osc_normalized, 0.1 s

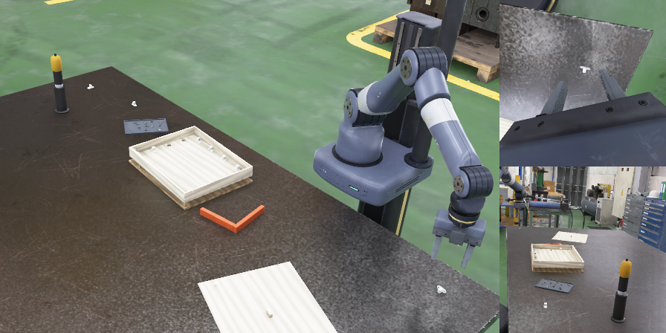R 340 500 100, 0 -1 -100, -43 90 -1, 60. Base. Camera 1514 964 1062, -60 -60 -54, -73 68 5

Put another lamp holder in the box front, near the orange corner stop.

[0.002, 0.007, -0.018, 0.000, 0.000, 0.000, -0.09, 0.000, 0.000, 0.000]
